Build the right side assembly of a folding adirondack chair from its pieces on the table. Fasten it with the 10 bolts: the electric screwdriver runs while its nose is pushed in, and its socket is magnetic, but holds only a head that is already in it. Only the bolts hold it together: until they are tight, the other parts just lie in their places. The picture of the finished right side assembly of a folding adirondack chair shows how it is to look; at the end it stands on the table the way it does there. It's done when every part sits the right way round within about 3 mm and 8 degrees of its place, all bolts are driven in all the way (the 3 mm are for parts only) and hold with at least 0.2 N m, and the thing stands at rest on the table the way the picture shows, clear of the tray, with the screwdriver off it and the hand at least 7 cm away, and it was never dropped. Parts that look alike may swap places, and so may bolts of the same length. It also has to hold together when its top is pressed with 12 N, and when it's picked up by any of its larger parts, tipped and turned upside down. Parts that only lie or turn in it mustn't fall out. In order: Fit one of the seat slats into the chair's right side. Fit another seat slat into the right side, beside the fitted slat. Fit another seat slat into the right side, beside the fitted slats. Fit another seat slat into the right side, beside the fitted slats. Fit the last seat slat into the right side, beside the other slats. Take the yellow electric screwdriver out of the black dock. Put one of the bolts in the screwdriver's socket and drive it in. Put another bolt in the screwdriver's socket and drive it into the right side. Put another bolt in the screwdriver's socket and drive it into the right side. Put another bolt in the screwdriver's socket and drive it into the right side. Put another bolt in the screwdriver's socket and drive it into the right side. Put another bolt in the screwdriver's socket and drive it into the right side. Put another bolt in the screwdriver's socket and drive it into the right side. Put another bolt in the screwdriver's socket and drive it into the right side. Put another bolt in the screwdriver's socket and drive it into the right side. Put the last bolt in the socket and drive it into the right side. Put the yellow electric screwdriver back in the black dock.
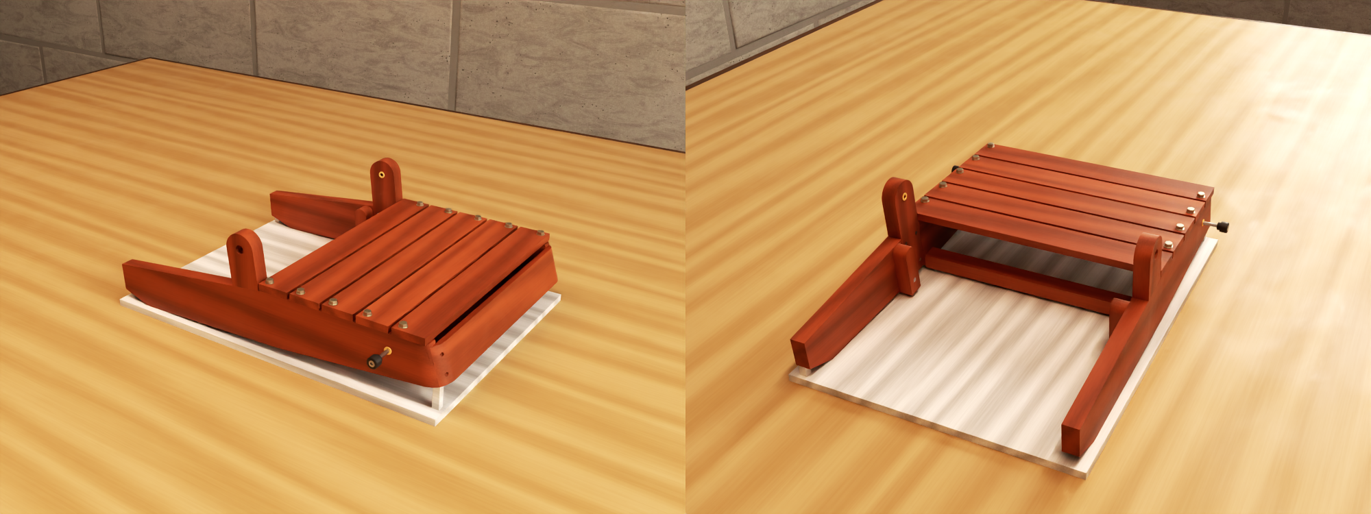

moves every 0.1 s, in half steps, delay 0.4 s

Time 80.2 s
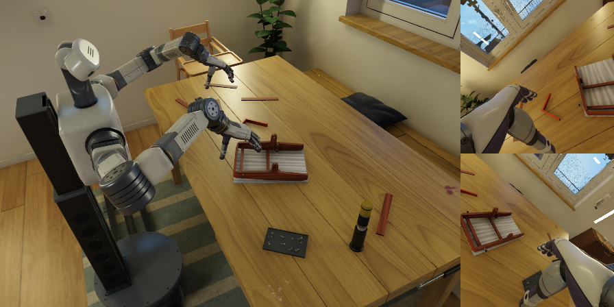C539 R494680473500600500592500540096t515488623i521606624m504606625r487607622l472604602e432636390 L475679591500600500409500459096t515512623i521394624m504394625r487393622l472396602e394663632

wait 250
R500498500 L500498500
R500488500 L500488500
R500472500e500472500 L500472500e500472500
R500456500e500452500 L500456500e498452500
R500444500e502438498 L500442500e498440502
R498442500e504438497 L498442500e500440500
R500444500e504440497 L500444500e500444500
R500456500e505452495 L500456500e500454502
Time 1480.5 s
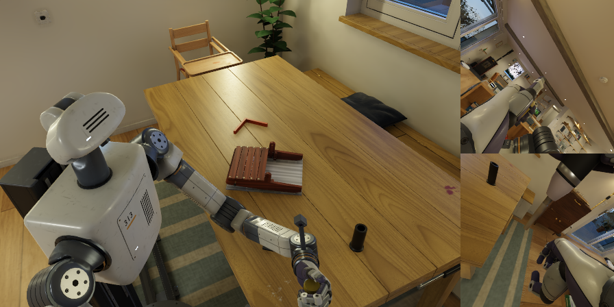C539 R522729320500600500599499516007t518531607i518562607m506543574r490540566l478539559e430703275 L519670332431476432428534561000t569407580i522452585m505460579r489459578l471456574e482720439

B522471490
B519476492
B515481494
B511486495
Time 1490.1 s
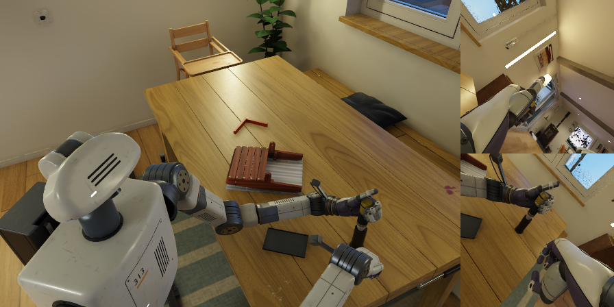C539 R570722381500600501572499570007t518531607i518562607m506544574r490540566l478539559e497682304 L591707417519477405409533474000t569407580i522452585m505460579r489459577l471456574e481728443

hold
hold
hold
hold
hold
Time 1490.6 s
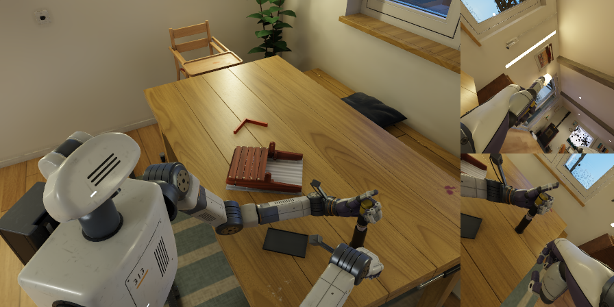C539 R569722381500600501572499570007t518531607i518562607m506544574r490540566l478539559e497682304 L591708417519477405409533474000t569407580i522452585m505460579r489459578l471456574e481728442

hold
L500502498
L500504498
L500504500
L500504500
L500504500
hold
L498502498
hold
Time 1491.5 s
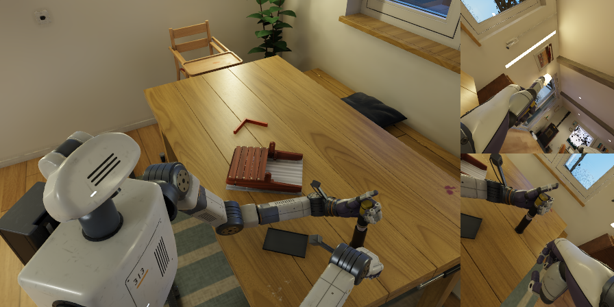C539 R569722381500600501572499570007t518531607i518562607m506544574r490540566l478539559e497682304 L591709417519477404409534474000t569407580i522452585m505460579r489459578l471456574e481728442

hold
Li500502497
hold
hold
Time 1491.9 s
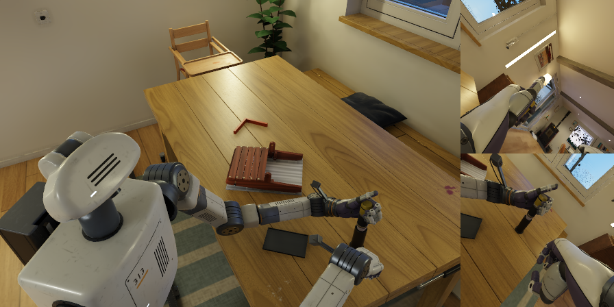C539 R569722381500600501572499570007t518531607i518562607m506544574r490540566l478539559e497682304 L591709418519477404409534474000t569407580i522452585m505460579r489459578l471456574e481728442

Li500501498m500499496r500500497l500500499
Li500497505m500494508r500496506l500497504
Li500483515m500472527r499476523l498484514
L500502500498500500500i501473518m500460530r498468524l498478515
L500502498t497498500i500471513m500467519r498469519l497481511
Li502483506m500483507r499483507
Li501492501m500491502r500492503l499496502
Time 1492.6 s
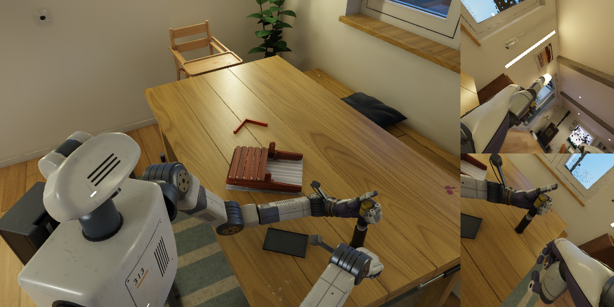C539 R569722381500600501572499570007t518531607i518562607m506544574r490540566l478539559e497682304 L591709418518477404409534475000t568407580i522451588m505457583r489457581l471454576e481728442

Lr500497501
Li500499500
hold
hold
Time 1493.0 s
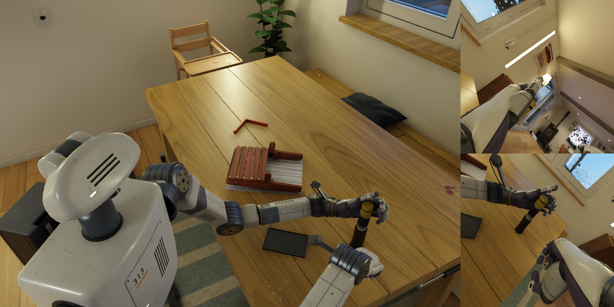C539 R569722381500600501572499570007t518531607i518562607m506544574r490540566l478539559e497682304 L591709418518477404409534474000t564404580i523421605m505421610r487424605l468433590e482728442

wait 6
Lt500501500i500497502m500500501
Lt502502501i502481508m500490506r500496503l500499500
Lt503505504i506456505m500464508r498478509l498491505
Lt504506505i509450495m501443498r494452504l492470507
Lt504506504i509459483m501443483r491441488l486457500
Lt502504503i505478484m501463478r492455480l486460489
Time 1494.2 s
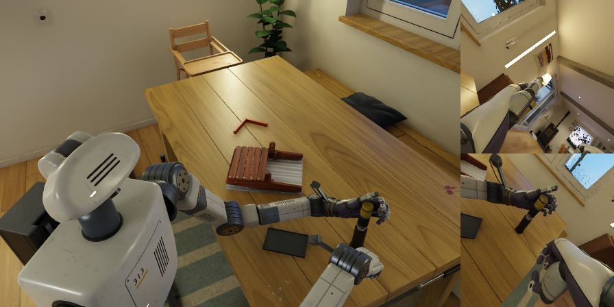C539 R569722381500600501572499570007t518531607i518562607m506544574r490540566l478539559e497682304 L591710418518477404409534475000t564404580i523419605m505416611r487422606l468432591e481728442

Lt502502501i502491491m500485486r496478483l491476485
Lt500501501i501495494m500495494r499493492
Ll498495494
hold
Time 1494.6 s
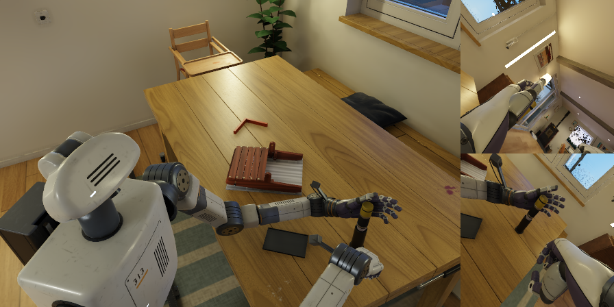C539 R569722381500600501572499570007t518531607i518562607m506544574r490540566l478539559e497682304 L591710418518477404409534474033t568410585i532365605m506359612r481375611l460402599e481728442

L500500500
L500500502
L503500508
L505498515
